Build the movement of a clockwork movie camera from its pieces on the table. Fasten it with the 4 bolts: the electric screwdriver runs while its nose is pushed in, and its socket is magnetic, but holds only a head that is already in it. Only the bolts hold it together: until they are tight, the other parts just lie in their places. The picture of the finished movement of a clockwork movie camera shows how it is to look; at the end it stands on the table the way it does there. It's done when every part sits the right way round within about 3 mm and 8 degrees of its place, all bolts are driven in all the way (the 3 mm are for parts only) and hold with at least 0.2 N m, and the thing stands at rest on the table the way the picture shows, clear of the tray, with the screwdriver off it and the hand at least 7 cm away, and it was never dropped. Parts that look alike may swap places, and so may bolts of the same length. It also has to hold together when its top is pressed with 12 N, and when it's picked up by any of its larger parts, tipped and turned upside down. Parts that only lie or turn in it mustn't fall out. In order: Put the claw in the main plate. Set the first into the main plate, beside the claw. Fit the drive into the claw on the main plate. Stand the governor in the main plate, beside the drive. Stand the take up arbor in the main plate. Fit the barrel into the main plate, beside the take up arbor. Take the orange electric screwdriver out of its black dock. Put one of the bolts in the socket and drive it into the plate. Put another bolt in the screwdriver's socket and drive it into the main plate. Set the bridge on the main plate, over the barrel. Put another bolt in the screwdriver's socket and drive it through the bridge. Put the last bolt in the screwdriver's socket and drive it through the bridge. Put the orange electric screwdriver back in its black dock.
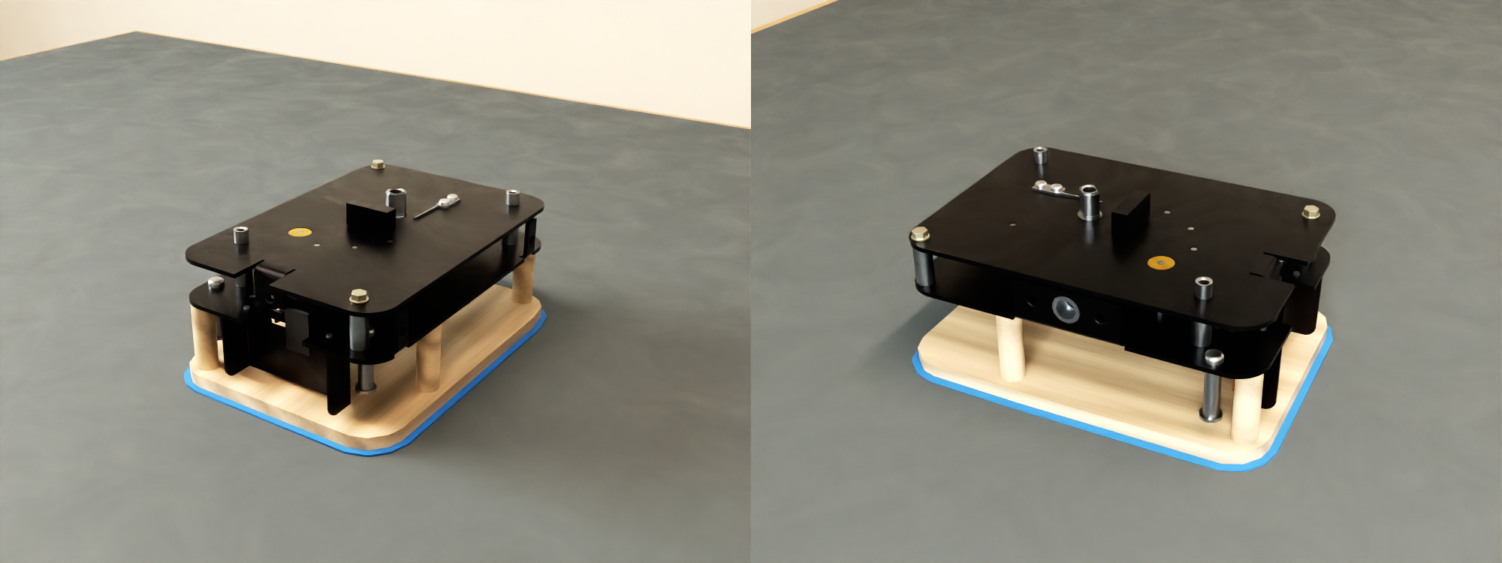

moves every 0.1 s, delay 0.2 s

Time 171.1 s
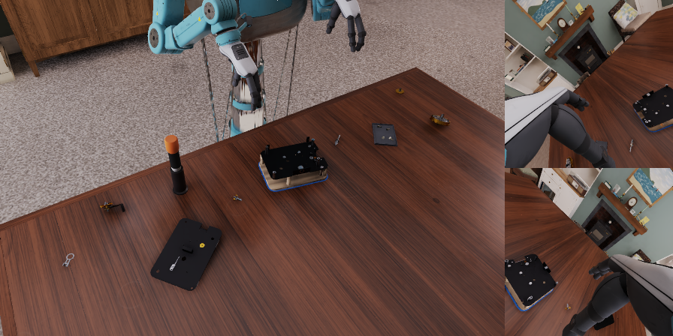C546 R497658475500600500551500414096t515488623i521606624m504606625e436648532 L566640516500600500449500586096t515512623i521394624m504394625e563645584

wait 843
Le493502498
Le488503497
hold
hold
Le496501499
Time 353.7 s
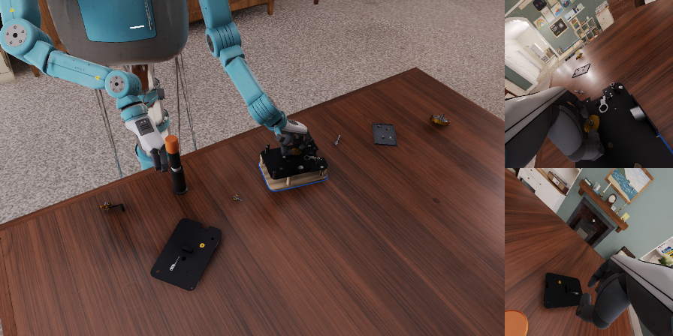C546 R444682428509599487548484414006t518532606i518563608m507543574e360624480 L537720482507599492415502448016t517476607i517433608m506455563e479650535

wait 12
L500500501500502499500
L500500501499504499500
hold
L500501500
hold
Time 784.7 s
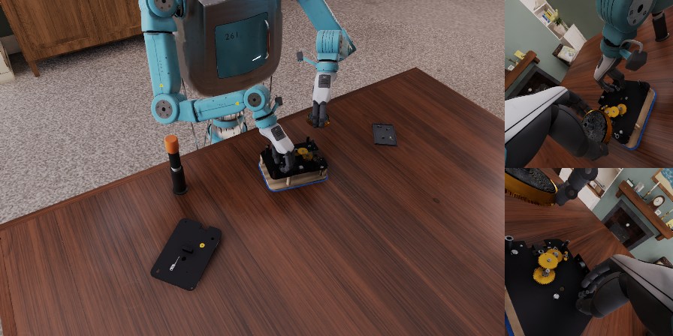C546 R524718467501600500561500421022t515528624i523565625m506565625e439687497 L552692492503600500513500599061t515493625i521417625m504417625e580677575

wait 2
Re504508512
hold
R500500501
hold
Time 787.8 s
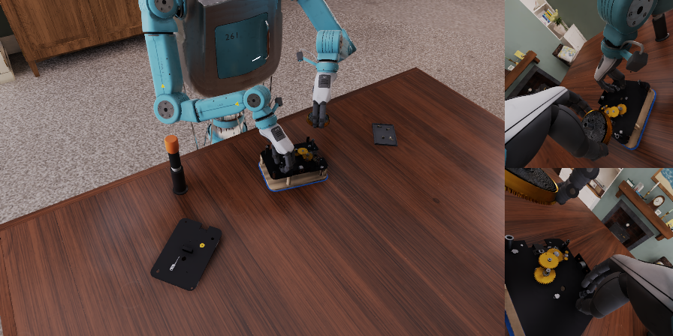C546 R524718467501600500561500421020t515529624i523564625m506564625e440689500 L552692492503600500513500599060t515493625i521417625m504417625e580677575

Rt500504500i500495500m500495500
Rt500504500i500495500m500495500
Rt500504500i500495500m500495500
Rt500504500i500495500m500495500
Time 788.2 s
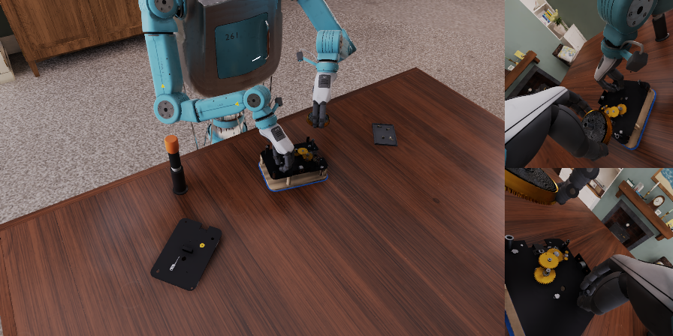C546 R524718467501600500561500421008t515535624i524558626m506558625e440689500 L552692492503600500513500599060t515493625i521417625m504417625e580677575

Rt500499500i500494500m500499500
Rt500503499i500498499m500498499
Rt500506498m500498498
hold
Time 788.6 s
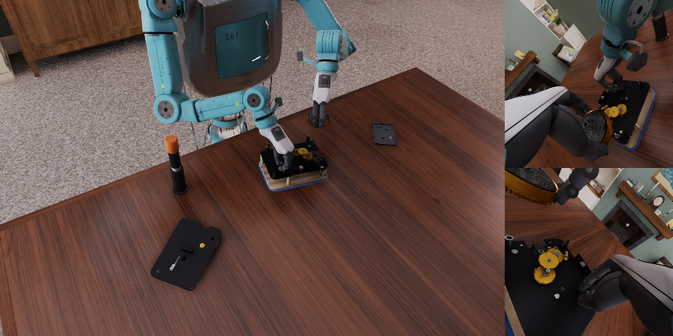C546 R524718467501600500561500421004t515535625i524554626m506555626e440689500 L552692492503600500513500599060t515493625i521417625m504417625e580677575

Rt501507498i499498499m500497499
Rm500496499
Ri499496499
Rt500505499
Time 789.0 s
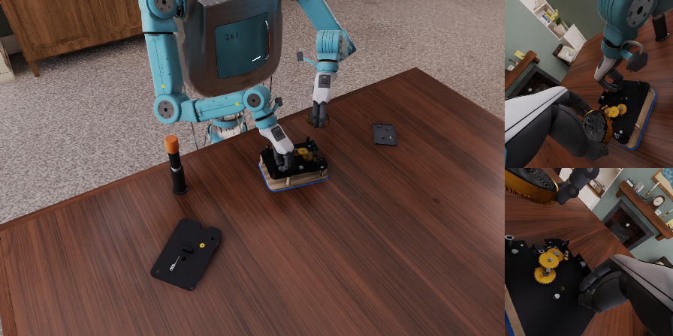C546 R524718467501600500561500421003t516537624i524555625m506555626e440689500 L552692492503600500513500599060t515493625i521417625m504417625e580677575

hold
R500499500500499500500
R500499500500496500500i499498499
R500499500500493500500
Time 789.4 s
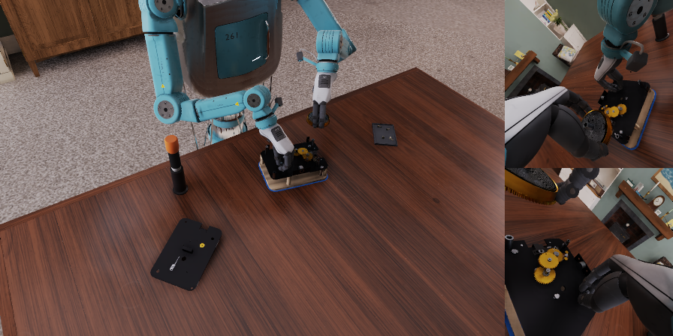C546 R524718467501600500561500421003t515537624i524554625m506555626e440689499 L552692492503600500513500599060t515493625i521417625m504417625e580677575

R500500500500492500500
R499500500500492500500
R500500500500493500500
R500500500
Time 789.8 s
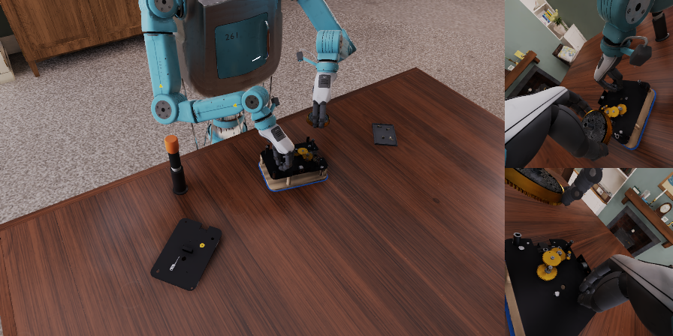C546 R524718467500600500570500428003t515537624i523555625m506555626e438688498 L552692492503600500513500599060t515493625i521417625m504417625e580677575

R500501500500498500500
hold
hold
hold
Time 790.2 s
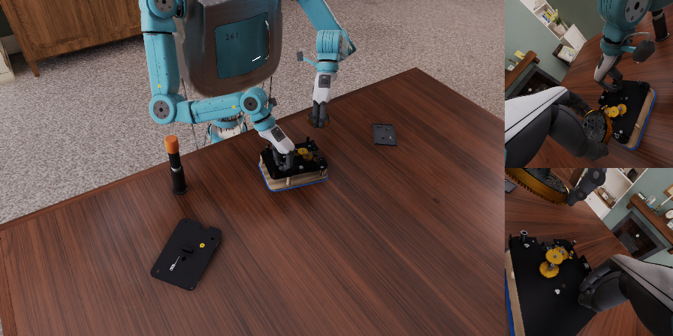C546 R524718467500600500573500431003t515537624i523555625m506555626e437688497 L552692492503600500513500599060t515493625i521417625m504417625e580677575

hold
Re503505510
hold
Rt500504499i500498500m500498499
Rt500501500i500499500m500499500
Rt500499500i500501500m500501500
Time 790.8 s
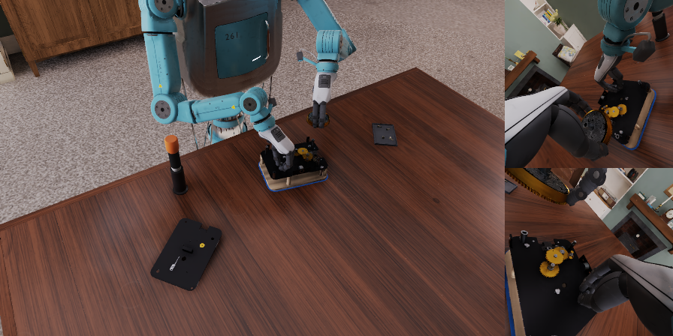C546 R524718467500600500572500431003t515537624i523555625m506555626e438689499 L552692492503600500513500599060t515493625i521417625m504417625e580677575

Rt500498500m500502500
Rt500498500i500502500m500502500
Rt500497500i500503500m500503500
Rt500495500i500506500m500507500
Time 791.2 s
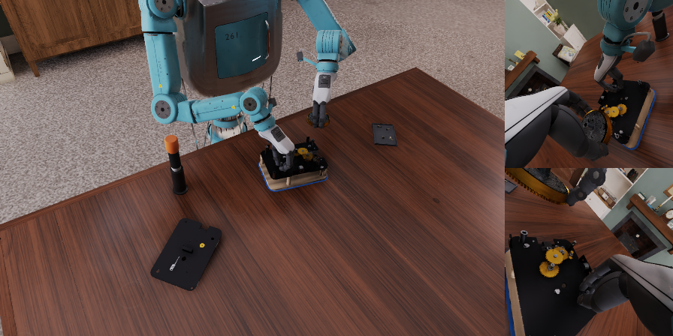C546 R524718467500600500573500431006t515535625i524556626m507556626e438689499 L552692492503600500513500599060t515493625i521417625m504417625e580677575

Rt500497500
Ri500504500m500504500
hold
hold
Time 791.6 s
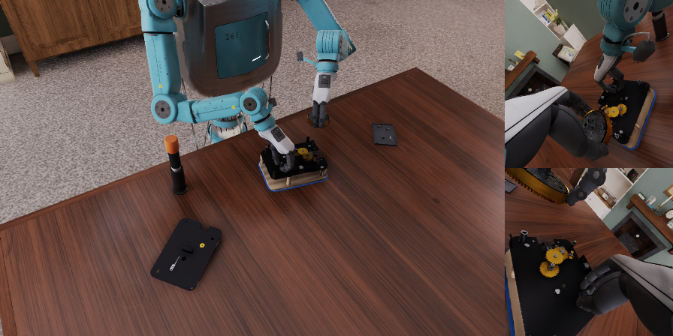C546 R524718467500600500573500431016t515531625i524561625m507563626e438689499 L552692492503600500513500599060t515493625i521417625m504417625e580677575

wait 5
Lt502474497
R500499500
R500495500
R500491500
R500487500
R500484500
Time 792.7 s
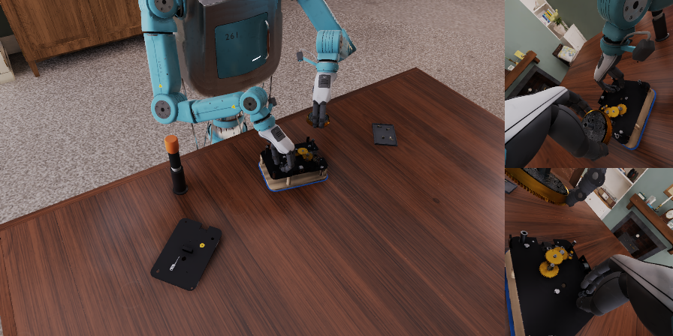C546 R524716467500600500572500431017t515531625i524562626m507563626e438689499 L552692492503600500513500599060t515493625i521417625m504417625e580677575

R500481501
R500480501
R500484500
R500490499
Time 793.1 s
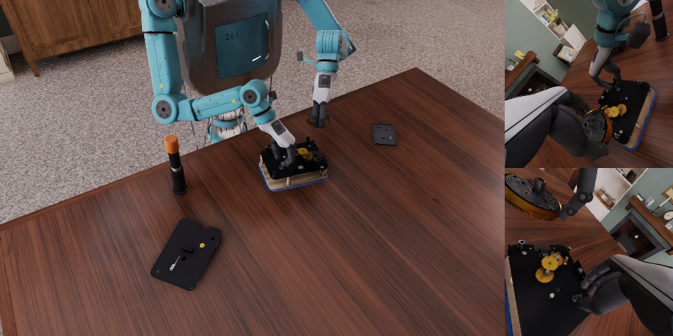C546 R524709467500600500573500431017t515531625i524562626m507563626e440687497 L552692492503600500513500599060t515493625i521417625m504417625e580677575

R500495500
hold
hold
hold
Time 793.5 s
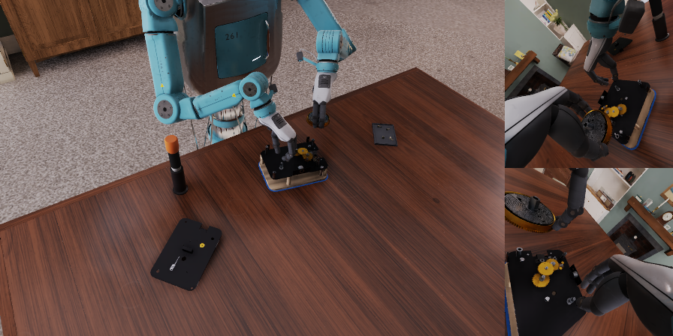C546 R524705467500600500572500431017t515531625i524562626m507563626e441687496 L552692492503600500513500599060t515493625i521417625m504417625e580677575

Re503504506
hold
hold
hold
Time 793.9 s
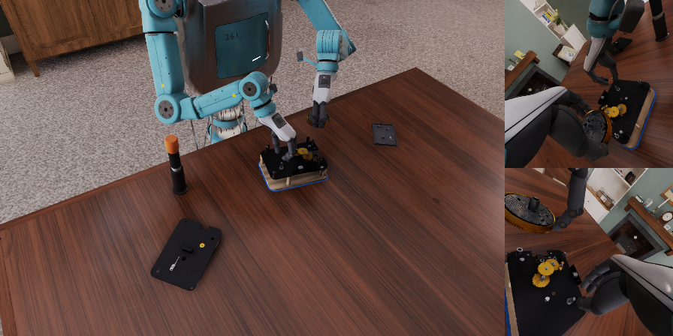C546 R524705467500600500572500431017t515531625i524562626m507563626e442687497 L552692492503600500513500599060t515493625i521417625m504417625e580677575

hold
hold
hold
hold
hold
hold
hold
hold
Lt501474497
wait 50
R499500500500500499500 L499499500
R497501497500501497500 L496501498
R495503494499501495500 L491504494
R492505491498501491500 L485507489
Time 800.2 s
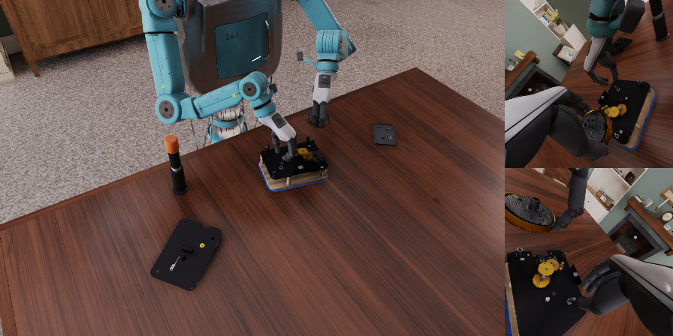C546 R524705467501600500572499431017t515531625i524562626m507563626e441688498 L552692492503600500513500599060t515493625i521417625m504417625e579678574

R488506489497501487500 L480509486
R486506487497501485500 L474511483
R485506486497502484500 L471514480
R486507485497502484500 L469515479
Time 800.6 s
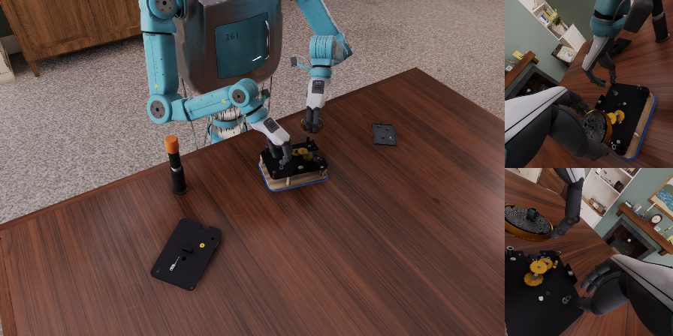C546 R521708462516599497570486430017t515531625i524562626m507563626e429690502 L545696487503600500513500599060t515493625i521417625m504417625e574679569

R486508485497501484500 L468515480499500499500
R485508485496501484500 L473514483
R485507486496502484500 L480513488
R486507487497502485500 L489512493
